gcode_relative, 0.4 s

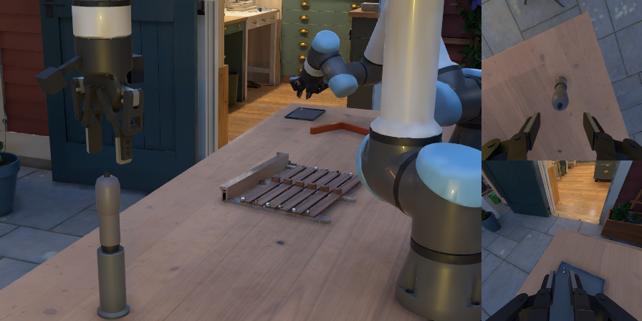R 619 -712 70, 39 -62 -68, -90 -43 -12, 20. L 511 643 256, 0 0 -100, 92 -39 0, 63. Camera 13 1418 513, 35 -89 -29, -93 -37 1

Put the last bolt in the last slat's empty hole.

T1 G91 G1 X6.5 Y-20.6 Z-17.6 A-1.4 B-0.6 C0.7 S20.2
